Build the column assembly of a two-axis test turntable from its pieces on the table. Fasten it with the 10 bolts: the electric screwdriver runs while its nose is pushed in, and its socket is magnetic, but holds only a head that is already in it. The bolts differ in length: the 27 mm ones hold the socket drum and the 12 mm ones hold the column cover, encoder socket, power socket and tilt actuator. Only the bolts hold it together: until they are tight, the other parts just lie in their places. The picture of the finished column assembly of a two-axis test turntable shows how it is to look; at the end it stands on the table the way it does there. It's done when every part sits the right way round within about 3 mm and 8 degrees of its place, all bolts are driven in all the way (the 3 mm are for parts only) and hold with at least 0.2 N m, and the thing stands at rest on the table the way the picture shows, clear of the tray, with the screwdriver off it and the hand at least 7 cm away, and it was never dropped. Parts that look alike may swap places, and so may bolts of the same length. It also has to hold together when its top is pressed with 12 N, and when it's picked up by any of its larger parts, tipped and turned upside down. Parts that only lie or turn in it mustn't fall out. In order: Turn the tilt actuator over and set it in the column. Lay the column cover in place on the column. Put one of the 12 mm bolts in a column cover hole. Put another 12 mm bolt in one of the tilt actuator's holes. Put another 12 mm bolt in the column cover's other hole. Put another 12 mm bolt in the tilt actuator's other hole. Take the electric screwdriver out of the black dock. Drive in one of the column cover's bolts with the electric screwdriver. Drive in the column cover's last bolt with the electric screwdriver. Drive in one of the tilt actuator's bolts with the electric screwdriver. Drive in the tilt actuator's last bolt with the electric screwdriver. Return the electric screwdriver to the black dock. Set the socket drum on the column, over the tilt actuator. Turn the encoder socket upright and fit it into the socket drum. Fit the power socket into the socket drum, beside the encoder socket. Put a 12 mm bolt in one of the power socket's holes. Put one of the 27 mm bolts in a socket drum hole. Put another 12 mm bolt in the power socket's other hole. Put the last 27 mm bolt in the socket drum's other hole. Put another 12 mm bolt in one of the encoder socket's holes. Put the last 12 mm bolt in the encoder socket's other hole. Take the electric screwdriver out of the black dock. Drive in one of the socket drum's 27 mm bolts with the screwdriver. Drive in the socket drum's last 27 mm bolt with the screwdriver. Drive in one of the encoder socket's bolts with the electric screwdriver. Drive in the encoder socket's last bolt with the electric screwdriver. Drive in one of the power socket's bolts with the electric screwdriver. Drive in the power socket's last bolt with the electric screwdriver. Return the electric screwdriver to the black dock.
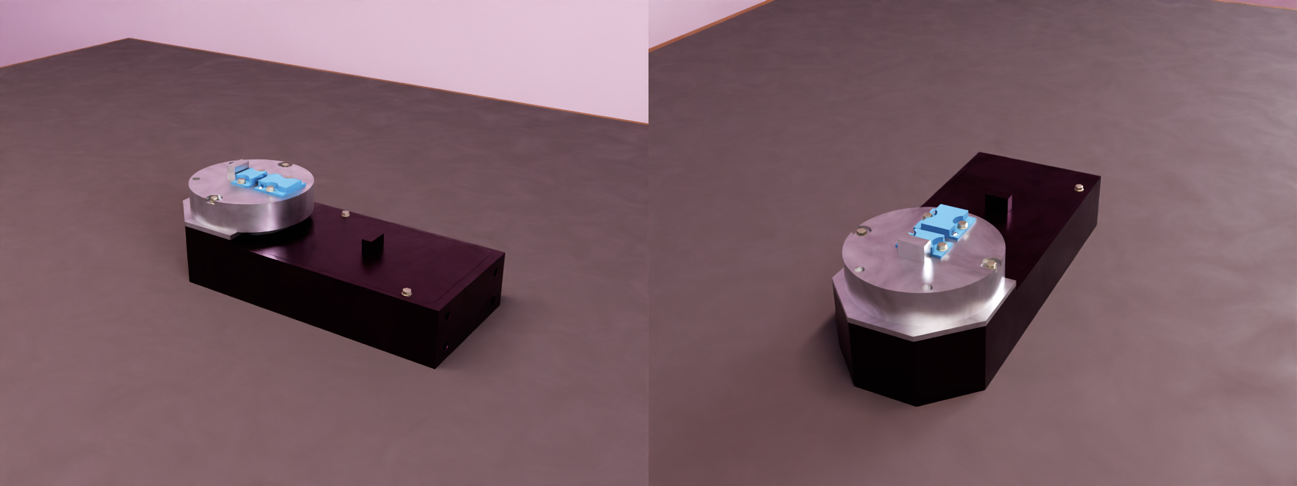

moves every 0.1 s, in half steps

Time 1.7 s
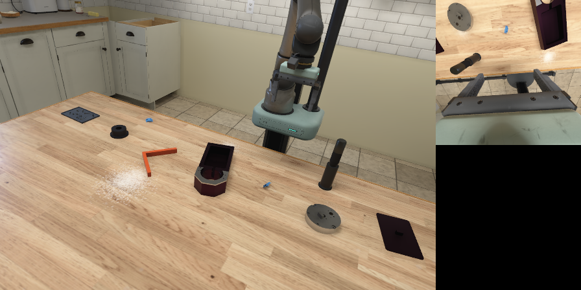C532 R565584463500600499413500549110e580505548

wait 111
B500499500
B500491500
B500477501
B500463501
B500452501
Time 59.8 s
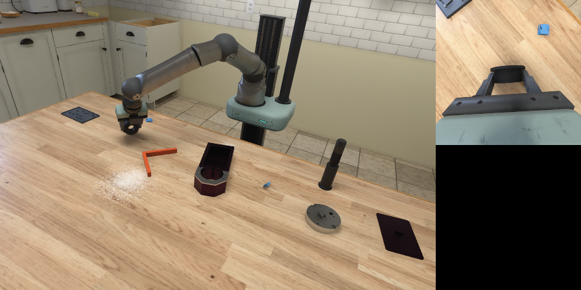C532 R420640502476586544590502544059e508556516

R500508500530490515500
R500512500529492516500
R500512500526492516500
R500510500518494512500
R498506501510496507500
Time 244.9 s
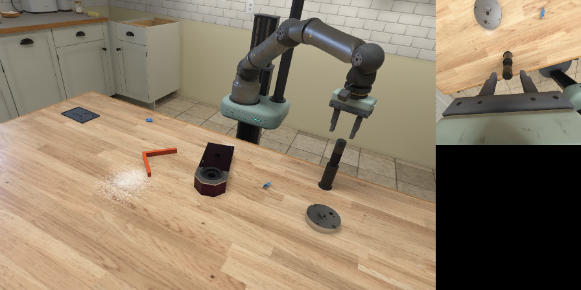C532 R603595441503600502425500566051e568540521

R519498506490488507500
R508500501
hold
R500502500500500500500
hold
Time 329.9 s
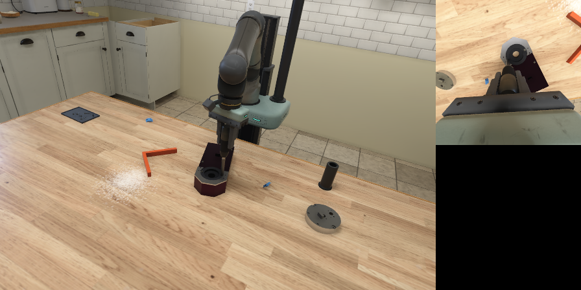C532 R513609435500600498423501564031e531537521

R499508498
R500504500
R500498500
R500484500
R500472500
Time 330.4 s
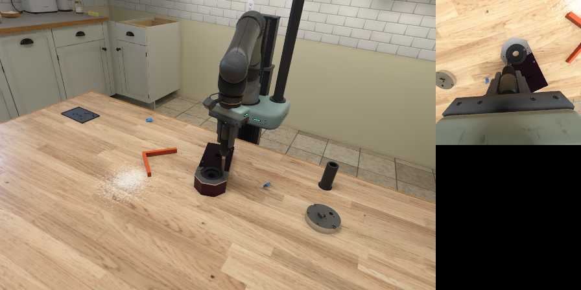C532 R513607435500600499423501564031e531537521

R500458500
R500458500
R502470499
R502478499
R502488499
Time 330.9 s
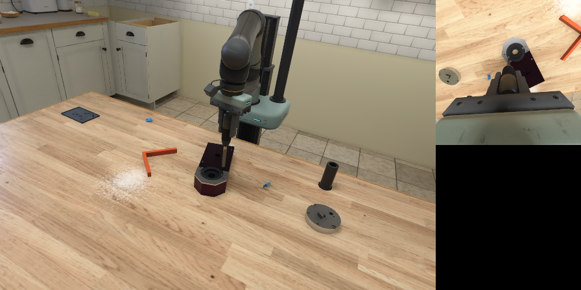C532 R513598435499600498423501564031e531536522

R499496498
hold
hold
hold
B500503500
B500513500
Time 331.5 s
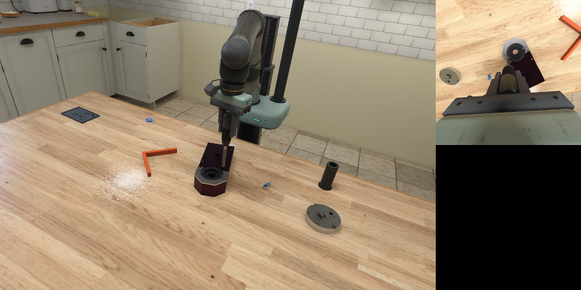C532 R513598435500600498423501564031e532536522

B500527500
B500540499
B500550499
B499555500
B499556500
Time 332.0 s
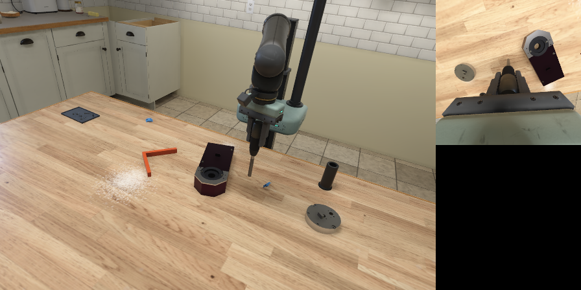C532 R533598424500600498423501564031e552536511

B500553499
B500544499
B500532500
B500519500
hold
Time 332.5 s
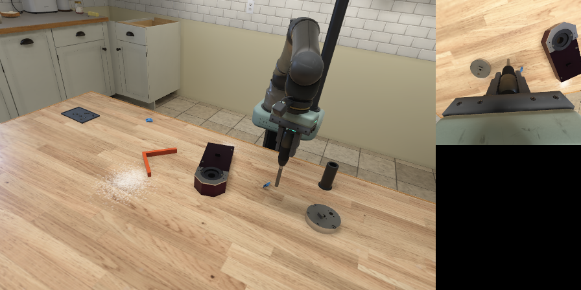C532 R553598414499600499423500564031e571536501

hold
hold
hold
hold
hold
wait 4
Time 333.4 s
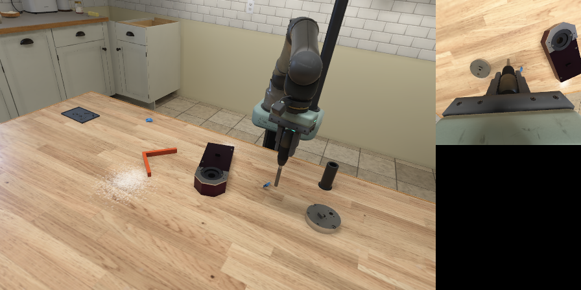C532 R552598414500600498423501564031e571536501

hold
R501498502
R509498506
R521496512
R539490523
R558484535
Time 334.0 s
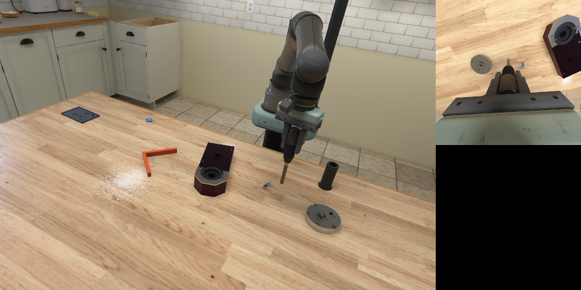C532 R559597418499600498423501564031e573532504

R572482544
R580484548
R583484546
R584486543
R582488544
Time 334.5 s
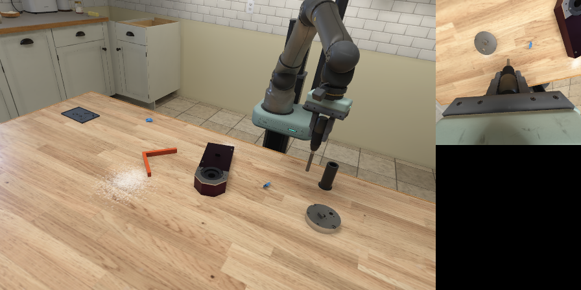C532 R581594431500600498423501564031e583520517

R582488544
R584486543
R582486541
R569488536
R552494527
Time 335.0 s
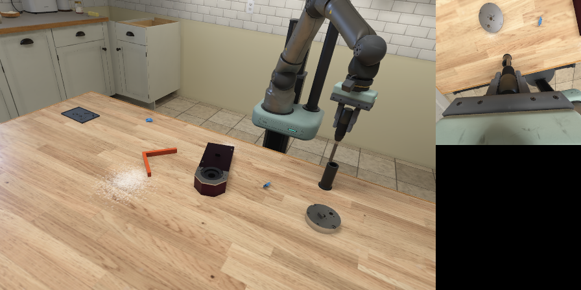C532 R603591442500600498423501564031e590513528

R533498518
R518500511
hold
hold
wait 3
R500500500
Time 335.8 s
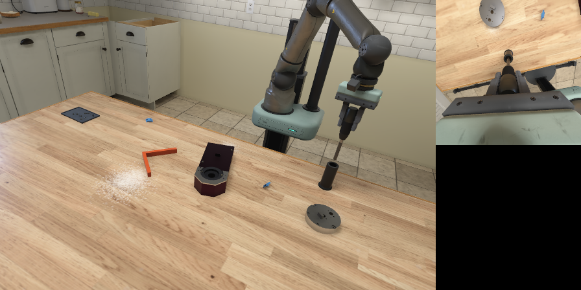C532 R606591444500600499423501564031e591512529

hold
hold
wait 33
R501504502
R503512500
R506522501
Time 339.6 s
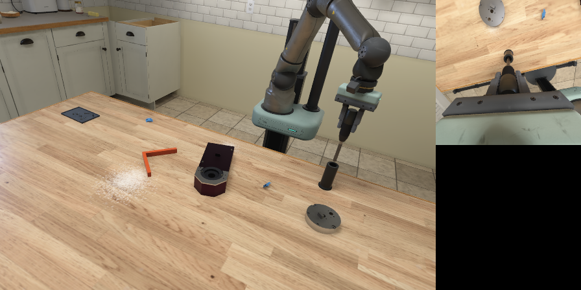C532 R606593444500600499423501564031e591513529

R504534502
R501546502
R497554500
R497558500
R497558500
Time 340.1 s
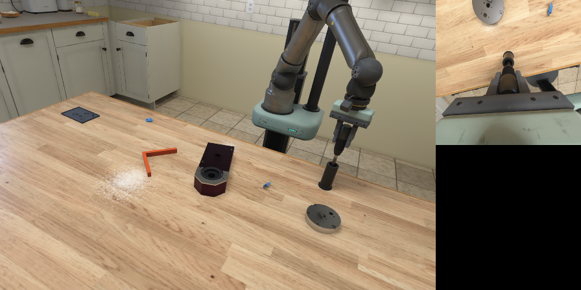C532 R606608444500600499423501564031e592515525

R499552498
R499542498
R500530500
R501522502
R501516502
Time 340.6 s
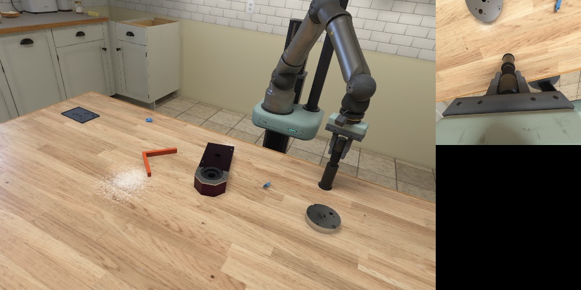C532 R606618444500600499423501564031e592517521

R501512502
R501506502
R500502500
hold
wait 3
R500500500500500500520
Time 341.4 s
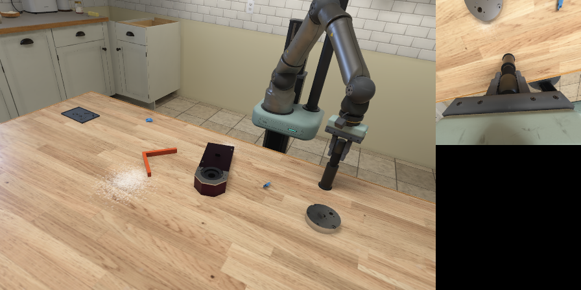C532 R607619444500600499423501564031e593518521

R500502500
hold
hold
hold
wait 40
R500494500
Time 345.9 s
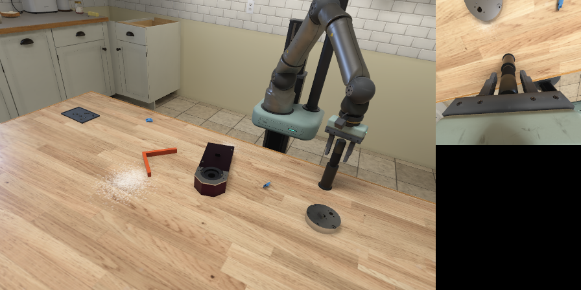C532 R607619444500600499423501564051e593518521

R500486500
R501470502
R503454500
R502440499
R498434501
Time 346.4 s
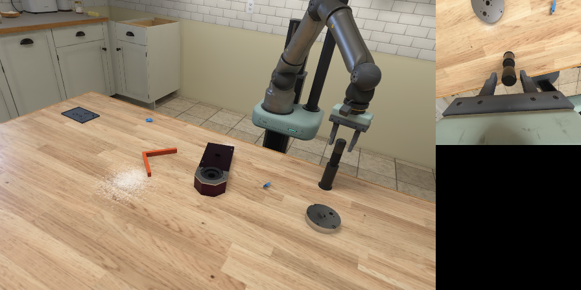C532 R607607444500600498423501564051e592515524

R497432500
R498432497500498500500
R495450486500492500500
R491472477500484500472
R487502462501476502500
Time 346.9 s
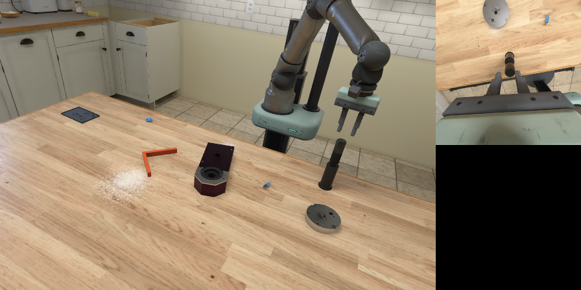C532 R605594440500600498418501557022e591514527

R484528447501468502500
R480548435500460500500
R479558431500456500500
R479560431500456500500
R475560429500456500500
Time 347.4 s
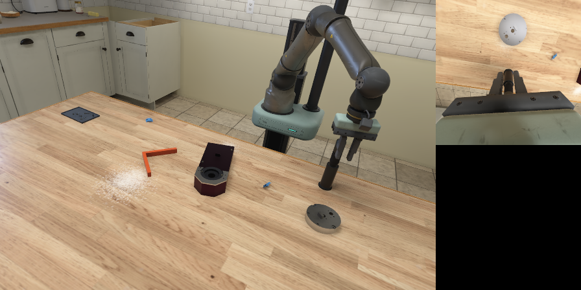C532 R599608422500600499402500520023e588526509

R475560432499456498500
R479562434499456498500
R477560435500458500500
R475560436498458501500
R479554444498464501500
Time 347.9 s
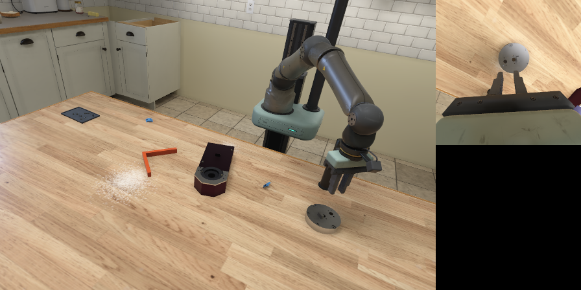C532 R591625404500600500402500479023e584548491

R488546457499472498500
R494536472499480498500
R495524486498490501500
R498512494
hold
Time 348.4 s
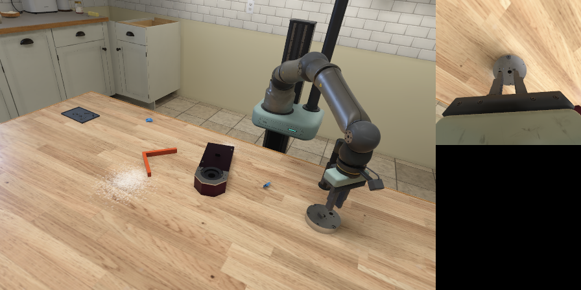C532 R589632398500600499406500467023e583559485

R500500500500500500500
hold
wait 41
R498504501
R492510503
R486520508
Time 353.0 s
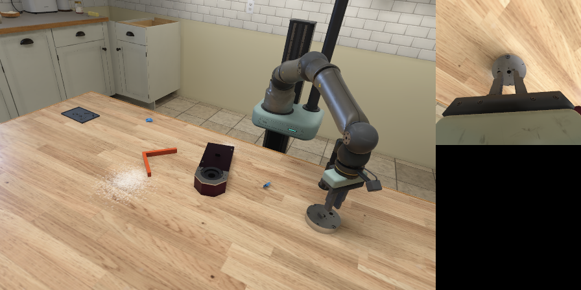C532 R588634399500600499406500467023e582559485

R479530513
R481536514
R487534509
R491528504
R494520502500502500500
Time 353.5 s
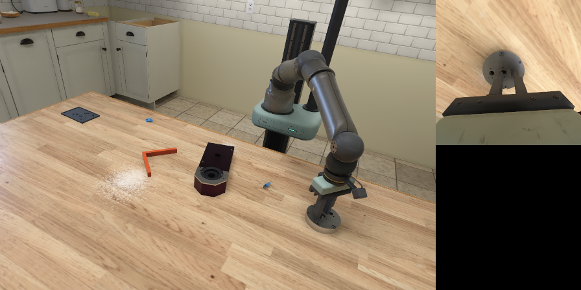C532 R585642401500600499406500467023e580558486

R499512498
R502504499
hold
hold
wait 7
R500502500
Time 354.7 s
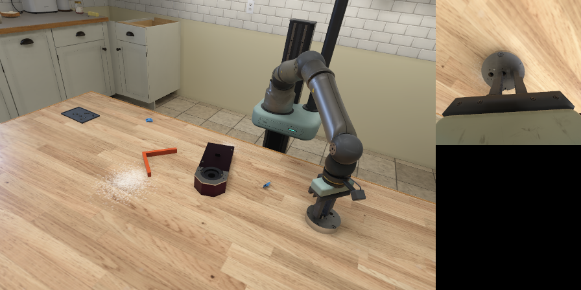C532 R584643401500600499405500468023e580559486

hold
R500506500
R500508497
R500508497
R500504500
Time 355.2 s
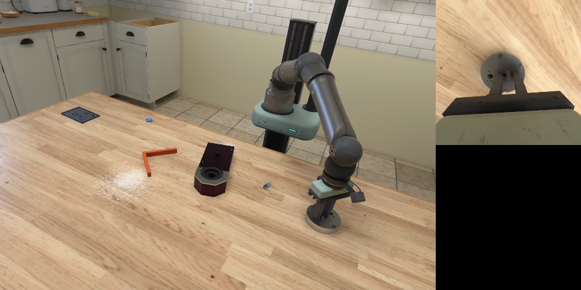C532 R584645401500600499405500468023e580560485

R500504500
hold
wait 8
R500504500500500500478
hold
hold
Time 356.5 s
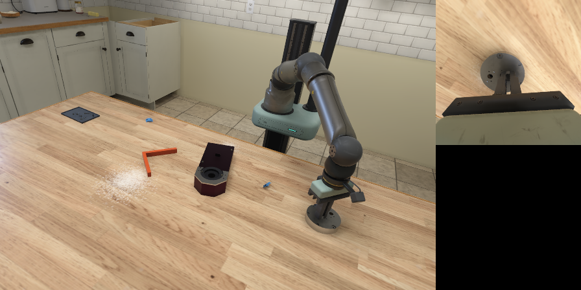C532 R584645401500600499405500468007e580560485

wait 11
R501504502
R501500502
R500496503
R500486503
R500474500
R499464498500498500500
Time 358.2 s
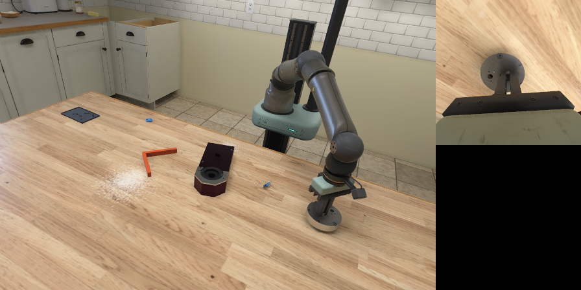C532 R584641401500600499405500467007e580558486

R491462502500496500500
R476466508500492500500
R459472515500486500500
R442478525500478500500
R428482533502472499500
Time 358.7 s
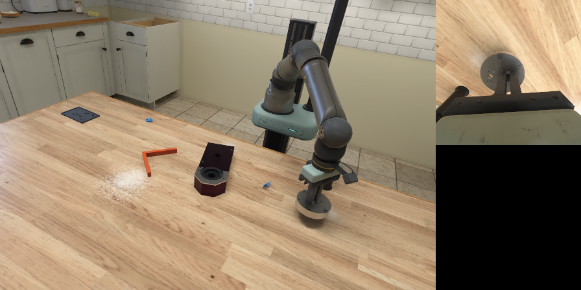C532 R573634405500600499411499454007e575551490

R417486536502470499500
R413488534500468500500
R413486534500466500500
R413486534500468500500
R412488535500468500500
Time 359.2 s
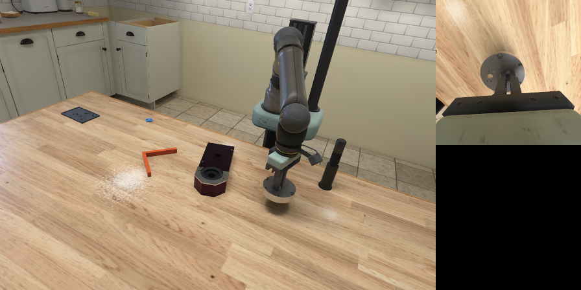C532 R548630414500600499430500429007e560544498

R411490538500468500500
R410490539502468499500
R412488535502468499500
R413486534500466500500
R416486532500468500500
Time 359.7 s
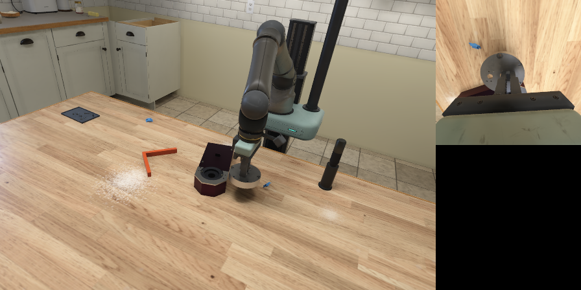C532 R523627424501600499456500410007e547541506

R418488530500468500500
R422490530500470500500
R436492527500476500500
R452498523500482500500
R472502513500490500500
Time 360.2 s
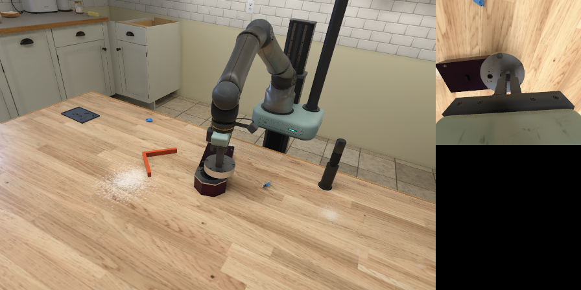C532 R506626431501600500478500402007e537541511

R488502507500496500500
hold
hold
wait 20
R497500500
R496500498
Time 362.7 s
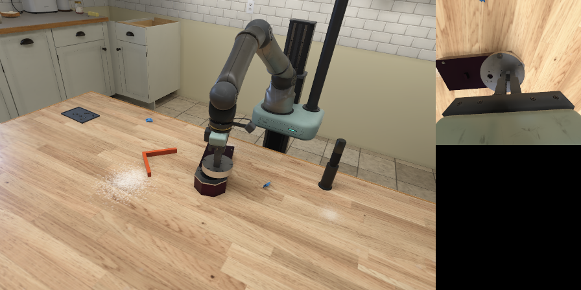C532 R505627431501600499479500402007e536542512

R494502499
R494506502
R491506502
R491504502
R491504502
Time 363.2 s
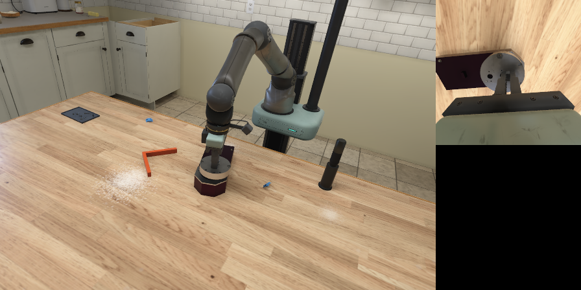C532 R503628431501600500479500402007e535543511

R491504502502500499500
R493506500
R494508499
R497508500
R500506500
